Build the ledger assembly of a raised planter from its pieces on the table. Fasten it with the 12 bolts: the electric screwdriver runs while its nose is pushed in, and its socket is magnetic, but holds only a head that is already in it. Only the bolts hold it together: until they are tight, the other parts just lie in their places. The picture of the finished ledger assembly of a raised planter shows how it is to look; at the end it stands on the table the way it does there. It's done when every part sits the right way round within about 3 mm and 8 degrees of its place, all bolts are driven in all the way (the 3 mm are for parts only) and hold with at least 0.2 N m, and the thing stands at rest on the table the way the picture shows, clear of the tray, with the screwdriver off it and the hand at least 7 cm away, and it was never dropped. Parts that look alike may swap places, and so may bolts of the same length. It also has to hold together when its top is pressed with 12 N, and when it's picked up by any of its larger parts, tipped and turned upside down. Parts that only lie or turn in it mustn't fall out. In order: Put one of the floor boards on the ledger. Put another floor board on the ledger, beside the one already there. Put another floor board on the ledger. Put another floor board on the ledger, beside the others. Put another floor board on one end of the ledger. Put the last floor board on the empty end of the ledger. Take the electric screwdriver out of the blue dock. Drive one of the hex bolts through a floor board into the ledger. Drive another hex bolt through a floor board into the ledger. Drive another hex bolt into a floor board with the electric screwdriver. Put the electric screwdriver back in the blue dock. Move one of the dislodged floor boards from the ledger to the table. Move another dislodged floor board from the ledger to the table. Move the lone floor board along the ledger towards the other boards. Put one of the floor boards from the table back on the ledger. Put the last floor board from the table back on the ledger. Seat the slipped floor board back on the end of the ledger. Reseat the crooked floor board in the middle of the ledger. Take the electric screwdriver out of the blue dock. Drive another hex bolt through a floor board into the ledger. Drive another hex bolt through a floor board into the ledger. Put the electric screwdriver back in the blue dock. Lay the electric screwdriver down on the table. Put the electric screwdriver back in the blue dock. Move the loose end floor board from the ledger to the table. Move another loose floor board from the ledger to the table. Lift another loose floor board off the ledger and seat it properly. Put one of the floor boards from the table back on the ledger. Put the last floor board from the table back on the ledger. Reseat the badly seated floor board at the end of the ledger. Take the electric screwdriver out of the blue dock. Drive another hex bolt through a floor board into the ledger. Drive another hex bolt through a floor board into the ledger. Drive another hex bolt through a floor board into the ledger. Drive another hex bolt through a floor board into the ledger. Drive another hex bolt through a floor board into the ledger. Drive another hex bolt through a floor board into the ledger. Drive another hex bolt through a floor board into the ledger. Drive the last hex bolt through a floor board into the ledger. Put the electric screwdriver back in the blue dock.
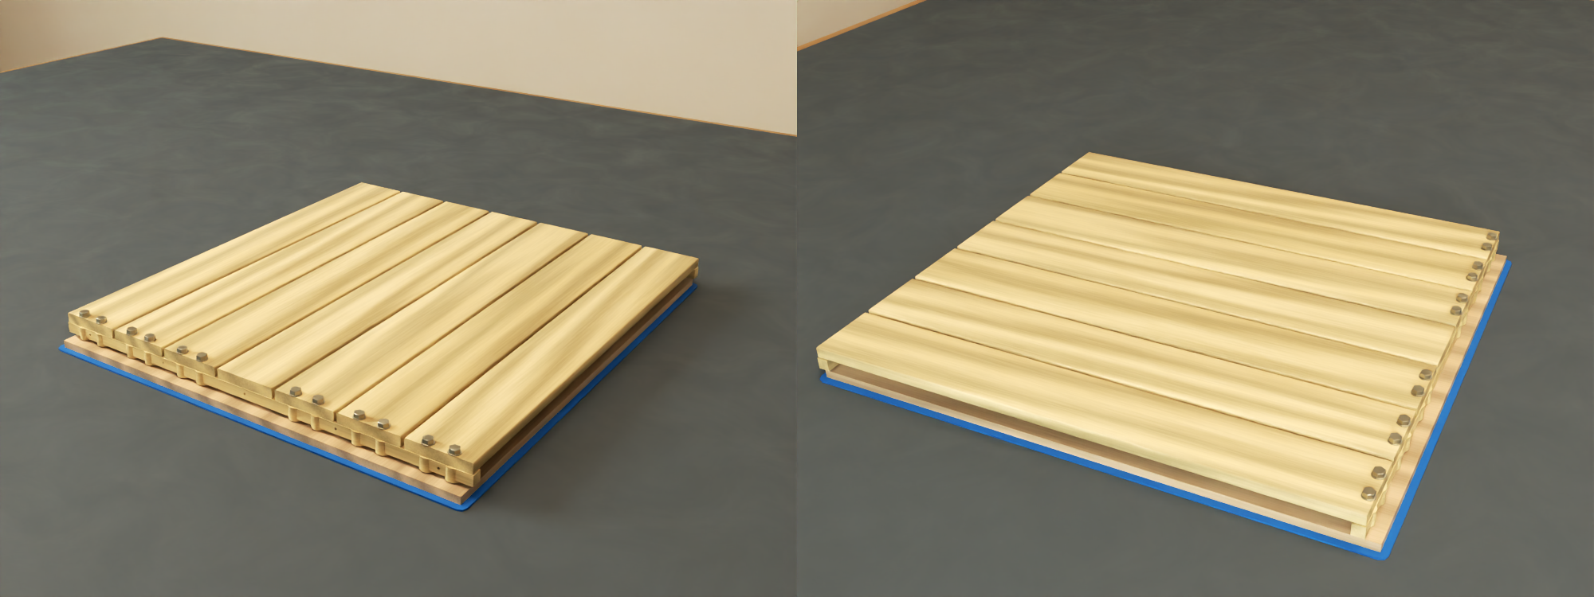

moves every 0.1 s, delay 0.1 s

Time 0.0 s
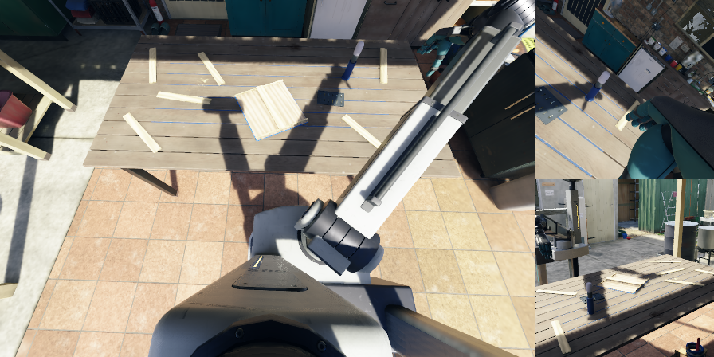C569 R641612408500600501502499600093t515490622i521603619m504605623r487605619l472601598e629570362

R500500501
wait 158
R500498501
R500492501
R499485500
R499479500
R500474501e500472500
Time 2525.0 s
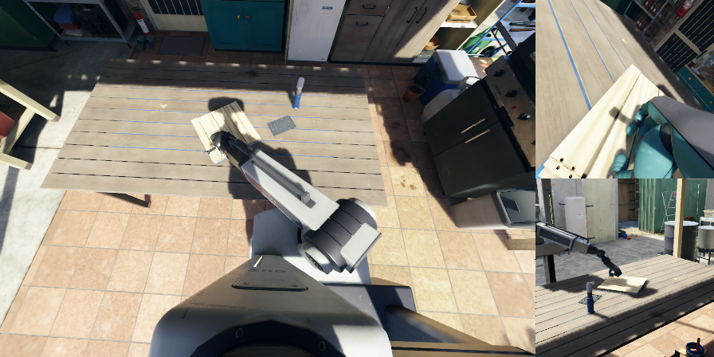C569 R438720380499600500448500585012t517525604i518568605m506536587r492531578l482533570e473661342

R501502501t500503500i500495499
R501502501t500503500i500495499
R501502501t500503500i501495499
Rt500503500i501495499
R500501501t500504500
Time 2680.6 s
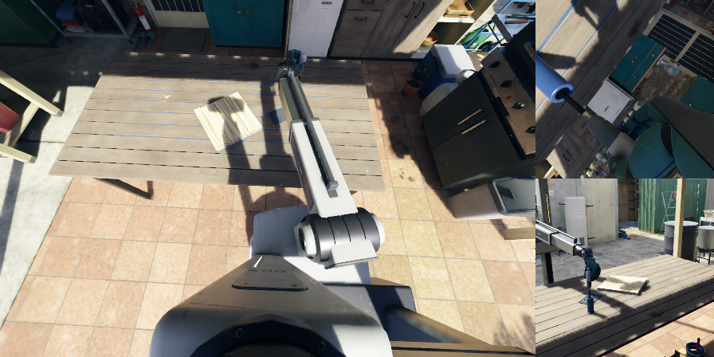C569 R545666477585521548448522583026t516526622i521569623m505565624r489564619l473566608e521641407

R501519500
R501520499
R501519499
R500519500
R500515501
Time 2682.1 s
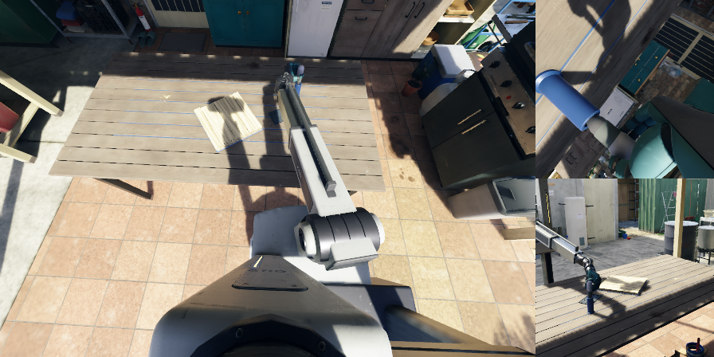C569 R545681477585521548448522583026t516527621i521569623m505566624r489564619l473566608e520654408

R501503500
R501503500
R501503500
R501503500m500473486
R501499500
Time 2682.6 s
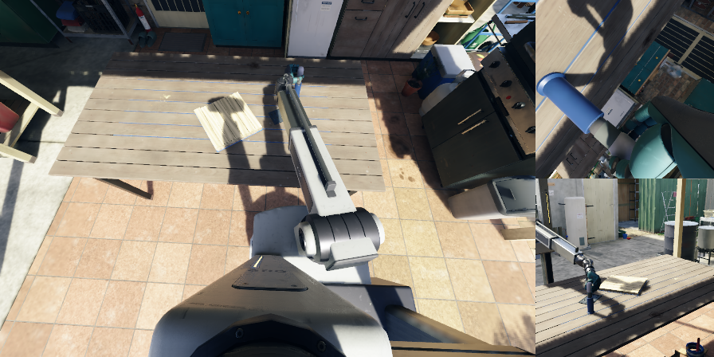C569 R552686477585521548448521583026t515527621i521569623m505566624r489564619l473566608e528659407

Rr500497499
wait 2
Rt502539480
hold
Rt501533486i500491498m500481491
R501500501t500513496i500497499m500491497r500499500
Rt500499500i500501500m501500500r500501500
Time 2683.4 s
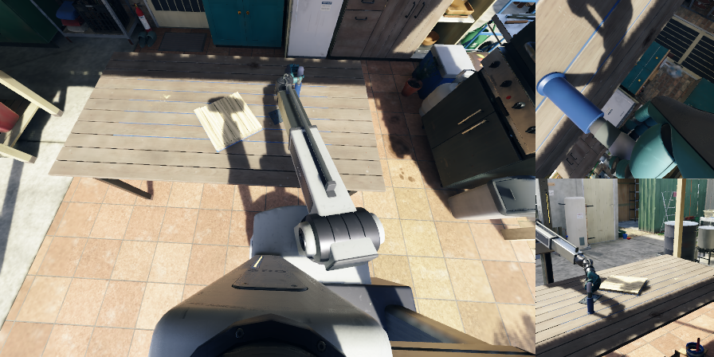C569 R545682477585521548448522583026t515526622i522570623m503566624r489565619l473566608e521655408

Rm501501500l500501500
Rr500501500l500502500
Rt500500499i500501500m500501499r500501500
Rt500499499i500503500m500502499r500503500l500503500
Rt499494499i500507500m500507499r500508500l500506500
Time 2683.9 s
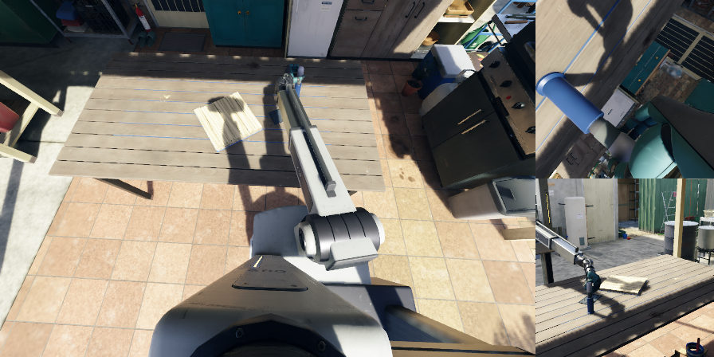C569 R552686477585521548448522583032t516524621i522572623m504569624r489567619l473568608e528659408

Rt499492500i500510500m500510499r500511500l500508500
Rt500491501i500511500m500511500r499512500l500509499
Rt500491501i500511500m500510500r499511500l500512498
Rt500491501i500511499m500510500r499511500l500511497
Rt500490500i500511498m500510499r500511500l499512497
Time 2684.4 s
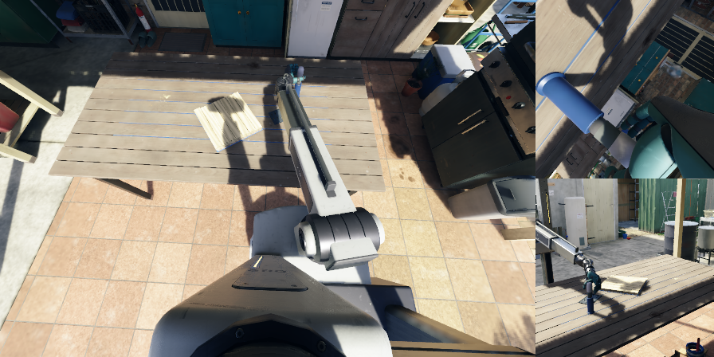C569 R552686477585521548448522583060t515511622i522588623m504584623r488584620l473583606e528659408

Rt500489500i500511498m500511500r500511500l499511496
Rt500489500i500510498m500511500r500510500l500510496
Rt500489500i500509498m500511500r500510500l500509496
Rt500489500m500511500r500510500l500508496
Rr500506500
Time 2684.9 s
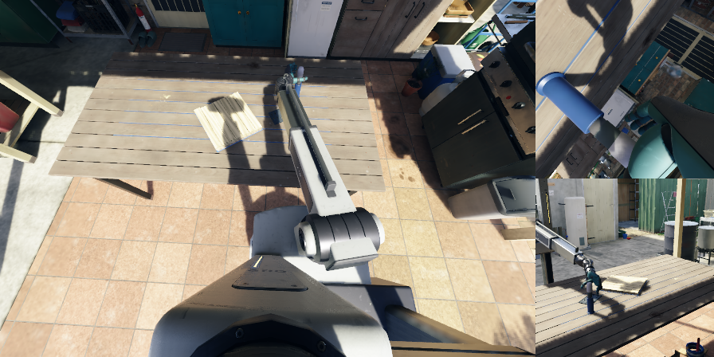C569 R552686477585521548448522583093t515493622i522603619m504602623r488602620l472600599e528659408

hold
Rr500503500
hold
hold
hold
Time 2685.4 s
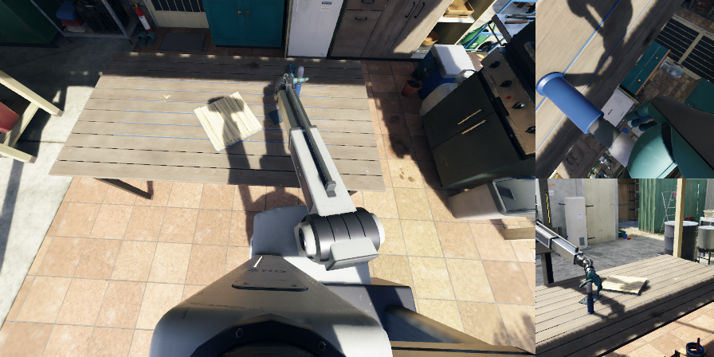C569 R552686477585521548448522583093t515490622i522604619m504605623r487606620l472601598e528659408

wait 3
R500500500
R496500497
R491499494
R489499493
R487500493
R482501490
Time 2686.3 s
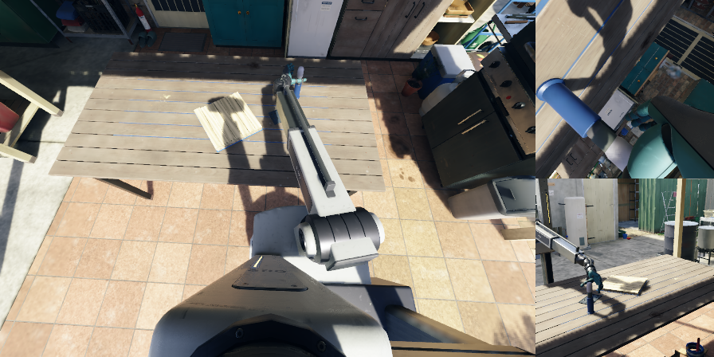C569 R548686475585521548448521583093t515490622i522604619m504605623r487606620l472601598e524659405

R475501486
R472500485
R473499486
R474499485
R474500485
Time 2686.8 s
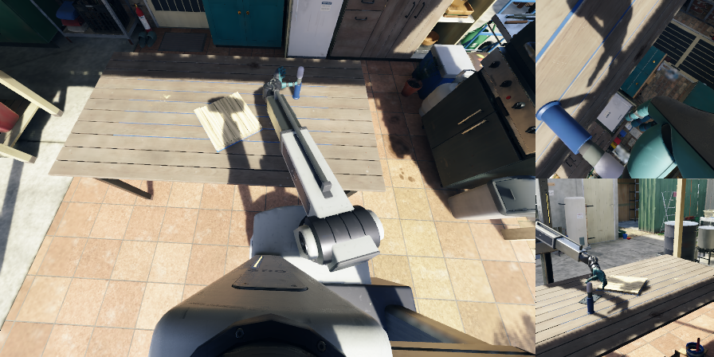C569 R534686467585521548448521583093t515490622i522604619m504605623r487606620l472601598e511658397

R483500490
R494500497
hold
hold
hold
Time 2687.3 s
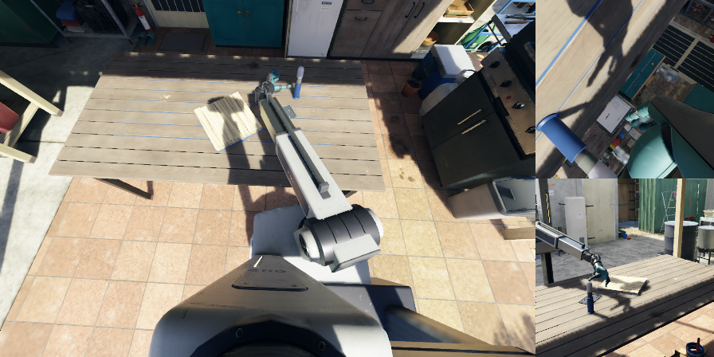C569 R528686464585521548448522583093t515490622i522604619m504605623r487606620l472601598e507658395

hold
hold
hold
hold
hold
hold
hold
R501500500
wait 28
Ri499500500m500498500
Ri497500500m500480500r500490502l500497501
Ri495500500m500458492r500459499l501479507
Ri495500500m501441473r502437480l505451500
Rm502454468r503443463l509439479
Rm502476477r504465460l509454470
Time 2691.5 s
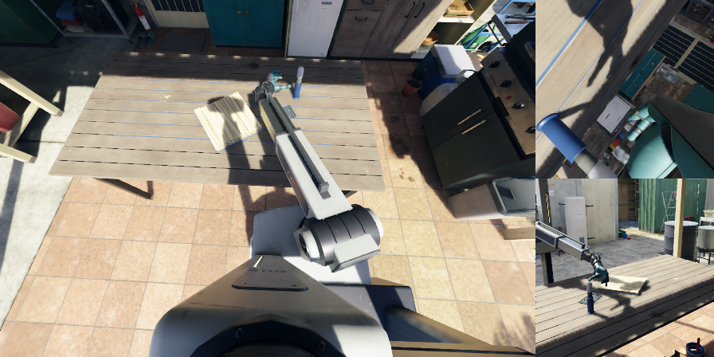C569 R528686464585521548448522583073t515490622i516604619m505553609r488554613l474567604e507658395

Rm501492490r502488479l505478473
Rm500496493l502495489
Rm500497494r500499497l502499497
Rr500499495l502499496 B503503500
Rl501499496 B512512500
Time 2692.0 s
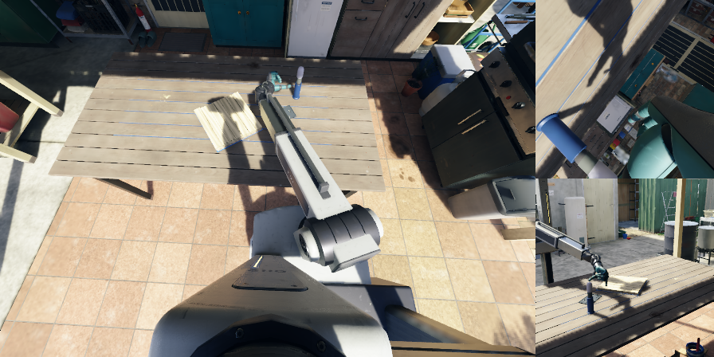C569 R527685464585521548448521583065t515490622i516603619m506537588r491532582l481533575e507658396

Rr500499497 B523523500
B531531501
B532533501
B530530500
B522522500
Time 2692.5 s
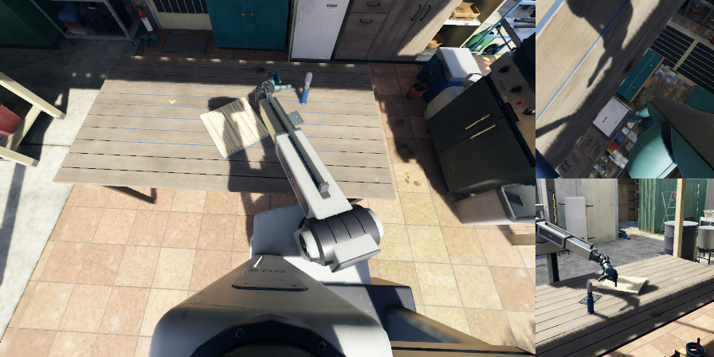C569 R522681467585521548448522583065t515490622i516603619m506536587r491531579l481532571e500654400

hold
hold
hold
hold
hold
